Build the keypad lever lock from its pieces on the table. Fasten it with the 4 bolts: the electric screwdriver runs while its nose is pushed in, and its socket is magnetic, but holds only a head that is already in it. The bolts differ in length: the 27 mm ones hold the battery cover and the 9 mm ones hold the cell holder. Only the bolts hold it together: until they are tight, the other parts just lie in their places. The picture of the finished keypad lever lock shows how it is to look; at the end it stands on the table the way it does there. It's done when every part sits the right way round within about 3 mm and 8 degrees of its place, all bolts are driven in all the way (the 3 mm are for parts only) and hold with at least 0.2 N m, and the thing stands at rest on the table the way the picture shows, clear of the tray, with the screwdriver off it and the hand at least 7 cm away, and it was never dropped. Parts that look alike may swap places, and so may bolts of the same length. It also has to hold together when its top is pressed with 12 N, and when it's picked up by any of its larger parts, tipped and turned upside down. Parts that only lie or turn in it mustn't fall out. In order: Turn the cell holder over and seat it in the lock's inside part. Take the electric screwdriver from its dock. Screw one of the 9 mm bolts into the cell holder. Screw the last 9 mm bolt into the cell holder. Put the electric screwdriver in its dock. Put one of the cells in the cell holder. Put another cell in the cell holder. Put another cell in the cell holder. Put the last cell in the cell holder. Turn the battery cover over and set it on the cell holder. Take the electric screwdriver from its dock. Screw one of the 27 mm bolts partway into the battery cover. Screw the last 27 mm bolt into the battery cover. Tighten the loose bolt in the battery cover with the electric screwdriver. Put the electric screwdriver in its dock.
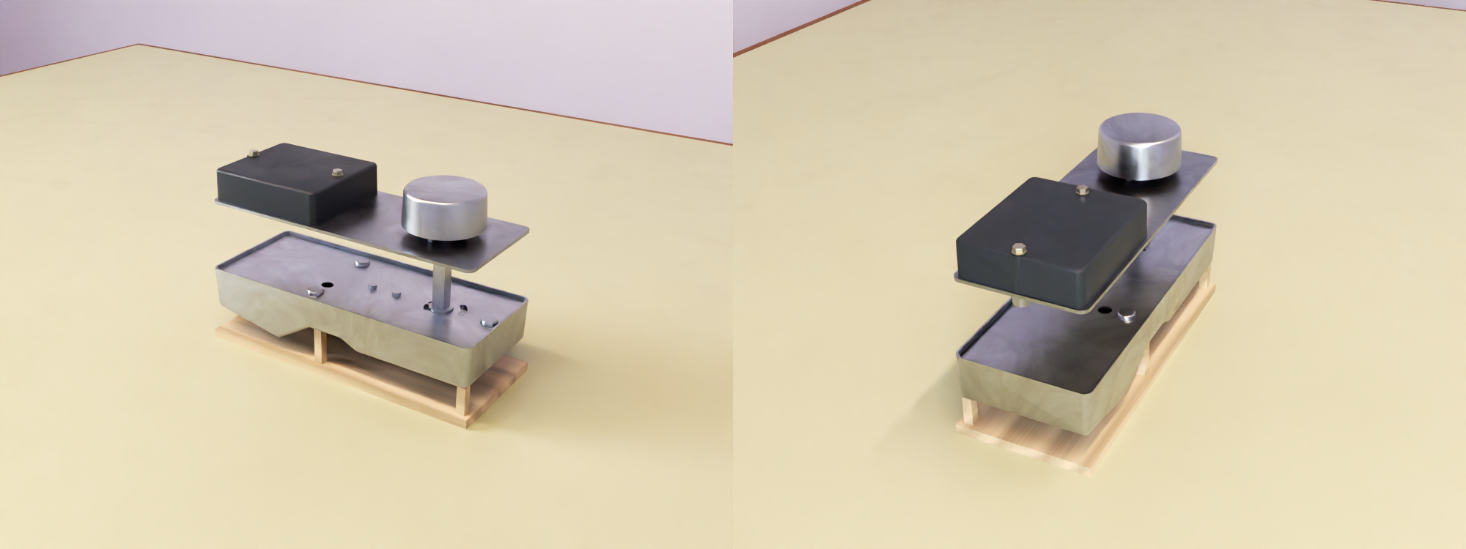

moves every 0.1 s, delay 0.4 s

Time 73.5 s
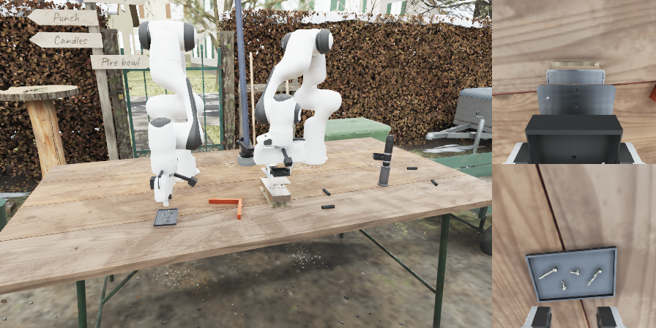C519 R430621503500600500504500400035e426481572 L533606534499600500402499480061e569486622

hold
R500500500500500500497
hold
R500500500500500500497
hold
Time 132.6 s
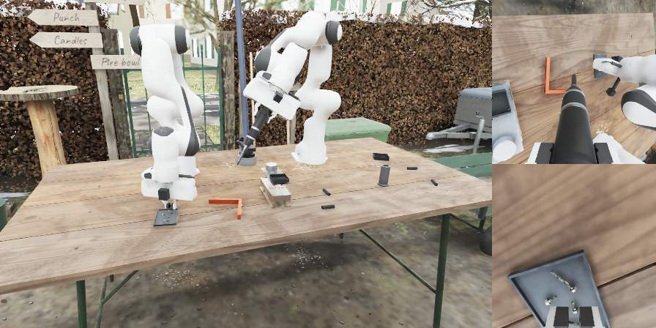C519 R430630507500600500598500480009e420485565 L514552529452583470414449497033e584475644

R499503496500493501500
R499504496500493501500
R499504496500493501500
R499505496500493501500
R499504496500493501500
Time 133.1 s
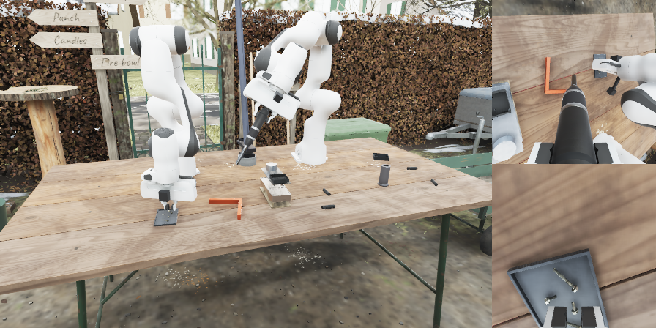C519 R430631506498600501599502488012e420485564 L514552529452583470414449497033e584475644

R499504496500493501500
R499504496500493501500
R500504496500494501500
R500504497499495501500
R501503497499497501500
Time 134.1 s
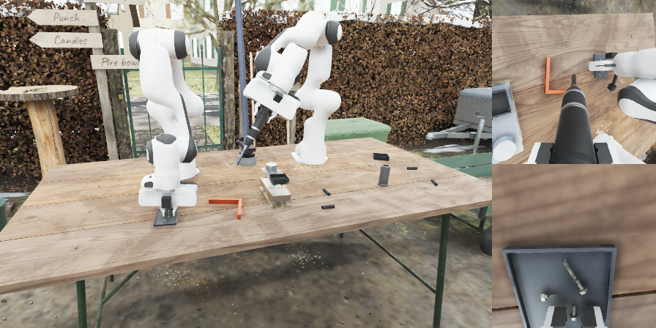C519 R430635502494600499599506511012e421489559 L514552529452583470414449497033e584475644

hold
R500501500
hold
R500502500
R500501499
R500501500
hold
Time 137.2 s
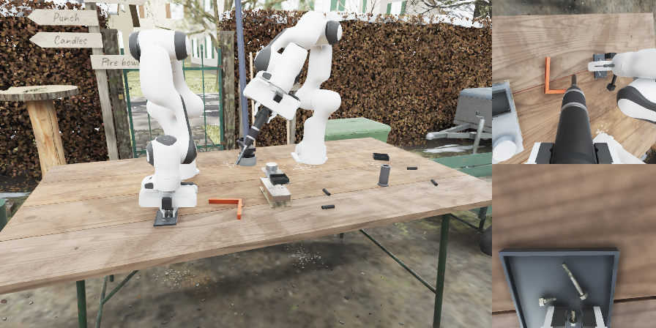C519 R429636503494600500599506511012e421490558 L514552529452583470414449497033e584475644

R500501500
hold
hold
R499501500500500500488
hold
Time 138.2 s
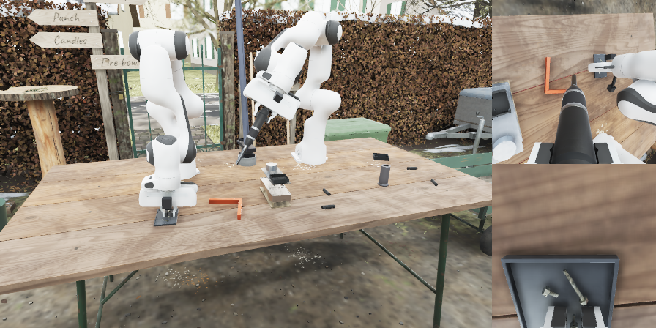C519 R429636504494600499599506511005e421490558 L514552529452583470414449497033e584475644

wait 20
R500500500
R501497500
R502492500500501499500
R504486500500503499500
R506483501501508499500
R510480501502515497500
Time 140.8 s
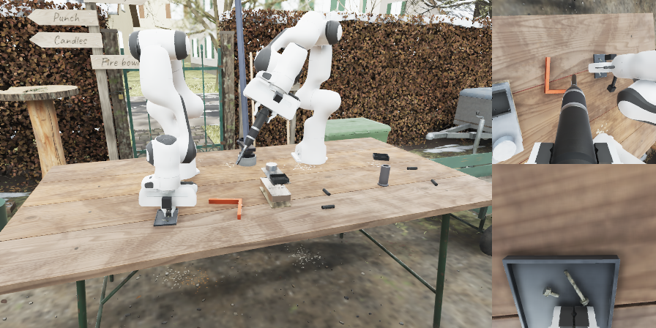C519 R429636504494600500599506511002e421489559 L514552529452583470414449497033e584475644

R513480501503523496500
R516482501505531495500
R517485501506537494500
R516487500507540494500
R515487500509540495500
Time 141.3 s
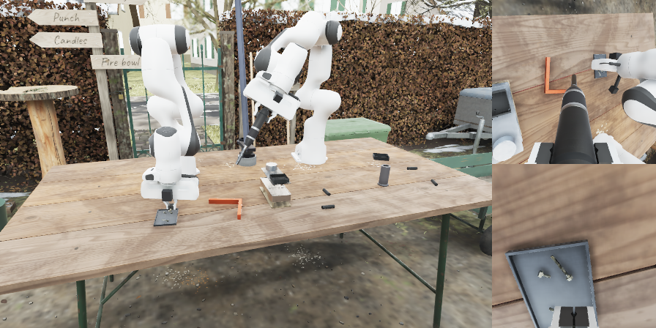C519 R433627505499600502599502488002e420484567 L514552529452583470414449497033e584475644

R515487501510540496500
R515486501511540497500
R515487501512539497500
R514488501514539498500
R514487501515539498500
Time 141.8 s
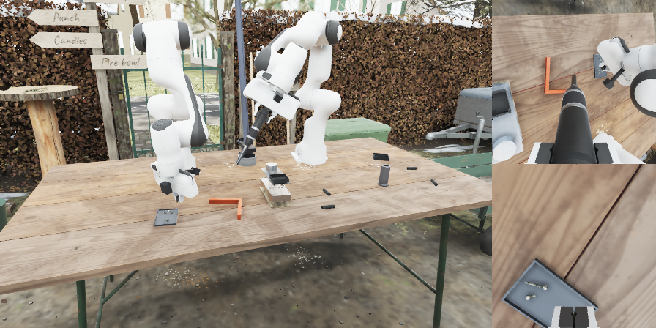C519 R441621505512599511571499430002e421482571 L514552529452583470414449497033e584475644

R515486501516539499500
R516486501517538500500
R516487502518537501500
R516487502520536501500
R516487501521536502500
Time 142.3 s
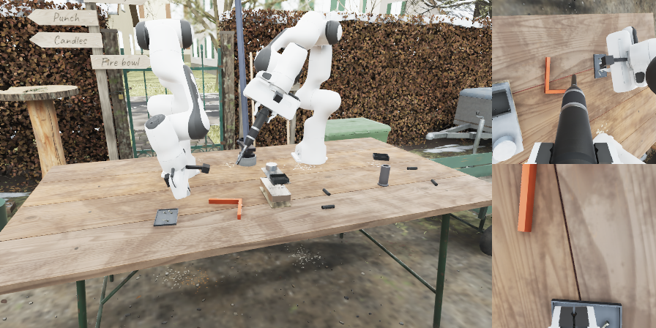C519 R450613506530593521497523403002e423480575 L514552529452583470414449497033e584475644

R515487501522536503500
R515487502523535504500
R514488502524533504500
R514488501525532504500
R514488500526532505500
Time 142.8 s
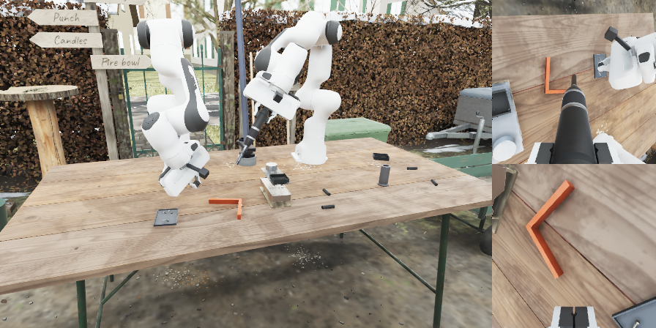C519 R459606507544585529438552442002e423479576 L514552529452583470414449497033e584475644

R514488500527532506500
R515488502529530507500
R515489503530529507500
R516489502530528507500
R517489502529526507500
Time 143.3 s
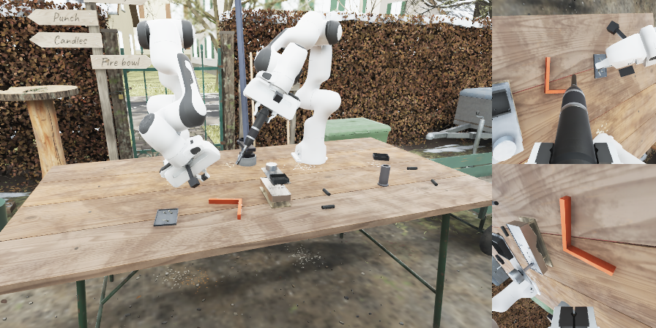C519 R466600507556575535418557508002e424479576 L514552529452583470414449497033e584475644

R519490503527522507500
R521494505523518506500
R523502507517513504500
R523507508511508502500
R519510508505504501500
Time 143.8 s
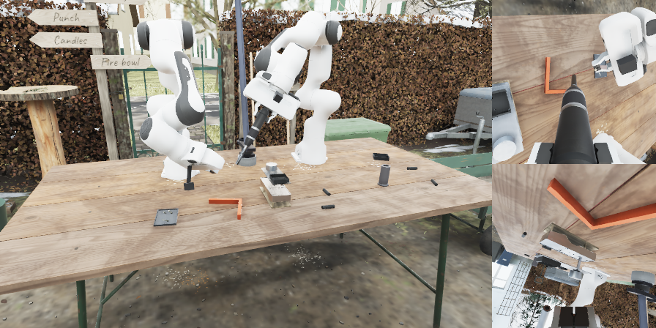C519 R476593508567561542437518575002e424480573 L514552529452583470414449497033e584475644

R515509508
R511507506
R506504503
R502502501
hold
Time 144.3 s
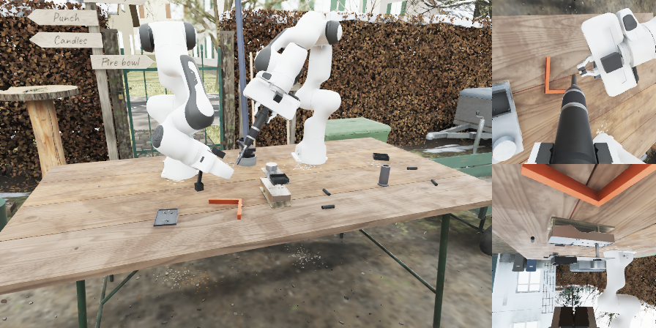C519 R487596512570557543447501585002e427482571 L514552529452583470414449497033e584475644

hold
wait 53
L498502502
L497505504
L496506503
L497504499
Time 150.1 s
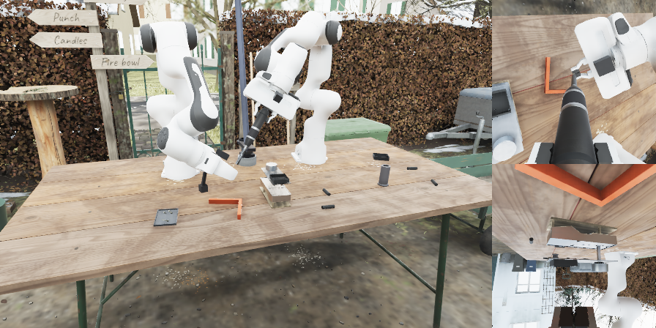C519 R488598513570557543447501585002e427482570 L514552529452583470414449497033e584475644

L497504497
L498505497
R500499500 L498504498
L499502499
L499500499
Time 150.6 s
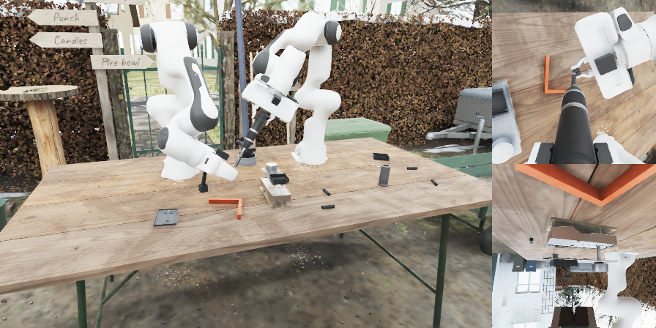C519 R488598513570557543447501585002e427482570 L512555529452583470414449497033e582475643

L499501500
L499501499
L498501499
L498500499
L497500499
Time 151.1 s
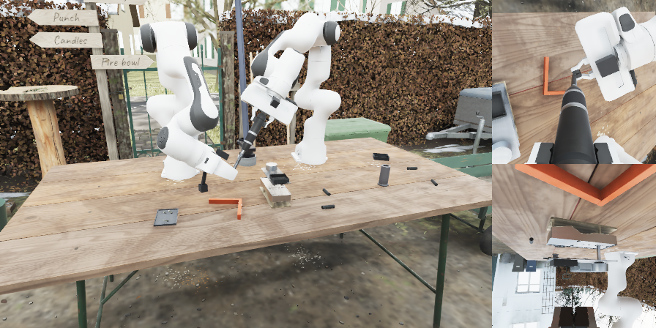C519 R488597513570557543447501585002e427482571 L511556528452582470414449497033e581476642

R500499500497500505500
R500498499493500510500 L499500500
R500497499491499512500
R500498500491499512500 L499500500499502500500
R500499500494500508500 L499500500493512496500
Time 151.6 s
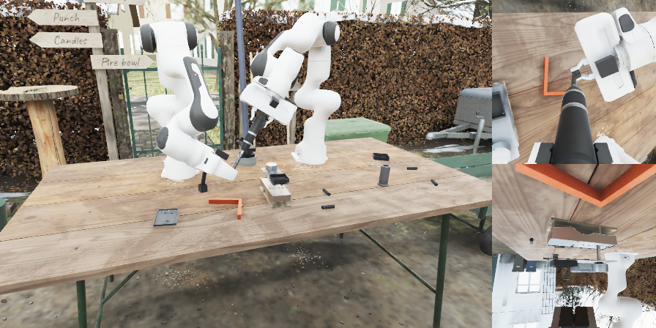C519 R488598513569559542448501585002e428482571 L511557528452583470414449497033e580476641

L499500500486524492500
L498501500482531489500
L498500500482532488500
L498500500482532489500
L499501500482532489500
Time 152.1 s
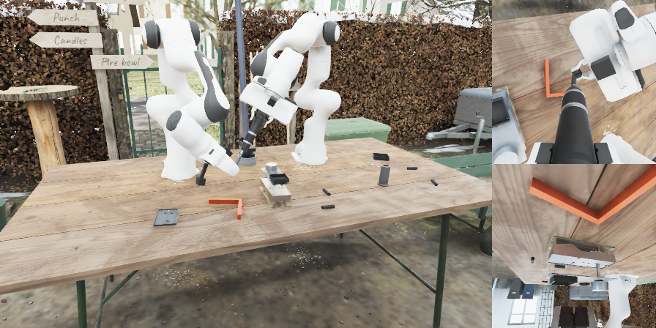C519 R487597512558574534447502585002e429479578 L511556528452583470412455517033e580476641

L499500500482532489500
L499500500483530489500
L499500500489520493500
hold
hold
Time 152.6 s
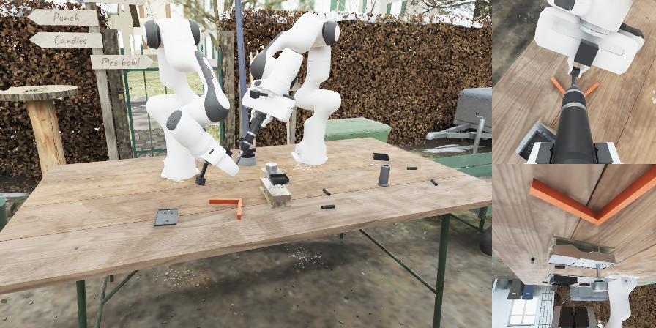C519 R487597512558574534447502585001e429479578 L511557528453583471435490575033e580476641

hold
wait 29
R501500500500500500514
R501500500500500500510
hold
hold
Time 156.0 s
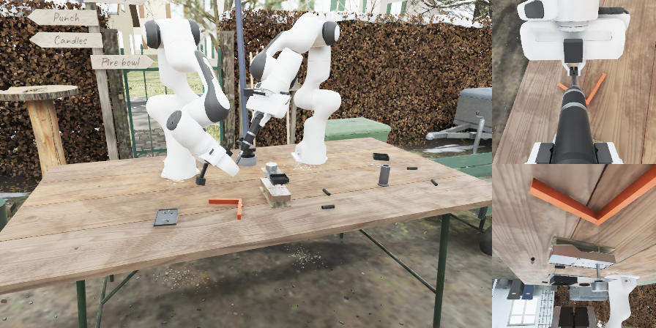C519 R487597512558574534447502585002e429479578 L510557528453583471449501586033e580476641

hold
hold
hold
R499498499
R497497498
R492494496
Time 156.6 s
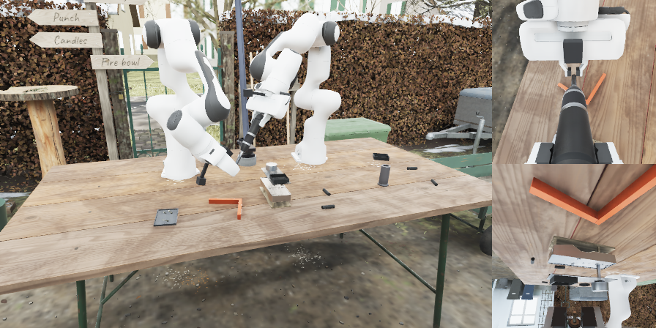C519 R488597512558574535447502585012e429479578 L510557528453584471448501586033e580476641

R487492494499500501500 L502499501
R479493492497498502500 L507497502501500498500
R472497492495496504500 L512496503503500495500
R463507492491494506500 L517495506506501490500
R458516493488492509500 L521494509509501486500
R453523493485490512500 L525493510512500482500
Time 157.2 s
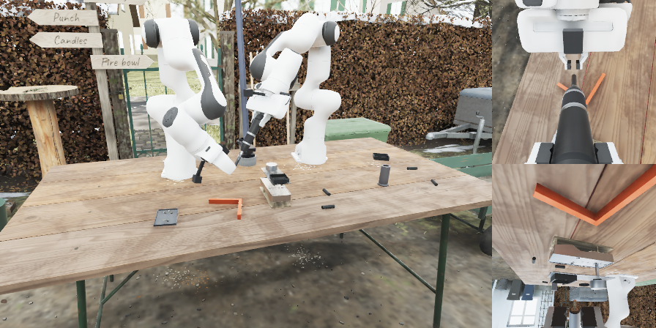C519 R482594510556575534446503584012e428478580 L511557528454584472449501586033e581476641

R453526493484488513500 L529497511514500479500
R453527493484487515500 L528503511513500480500
R452528492485486516500 L523507510511500484500
R453526491485486516500 L516511508507500489500
R453524490486487516500 L511513505504500493500
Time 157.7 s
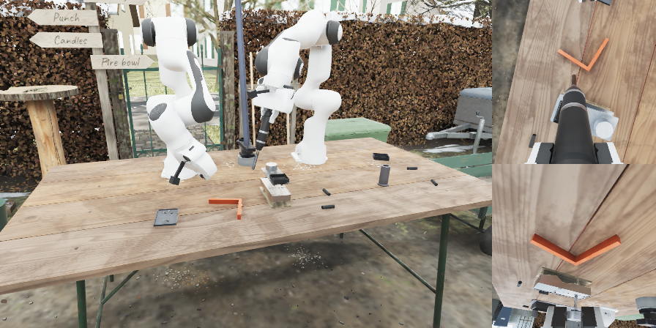C519 R462601507541588524434510575012e426477582 L521555532476596486449500586033e584475643

R458521491488488514500 L506513503
R464520492491491511500 L502509500501500499500
R475516493494494508500 L500503499
R484512495497497505500
R492506497498498503500
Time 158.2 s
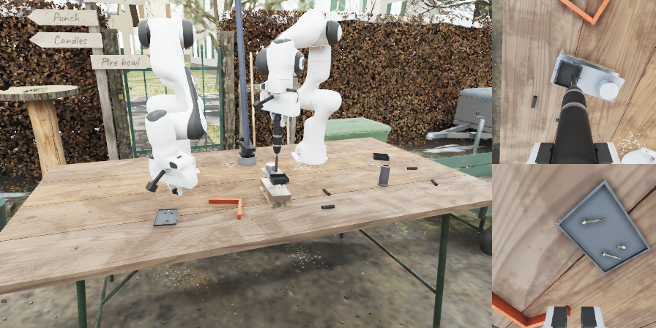C519 R435616502509599505415505552012e423479576 L531561536499600500449500586033e582476640

R497503500
hold
hold
hold
hold
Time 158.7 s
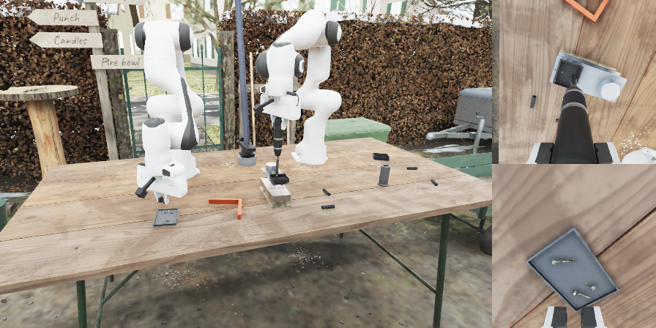C519 R427621500501600500411501546012e423481571 L531562536499600500449499586033e582476640

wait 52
L501501501
L503503501
L503504501
L503504501
L501504501
L501503500
L500503500
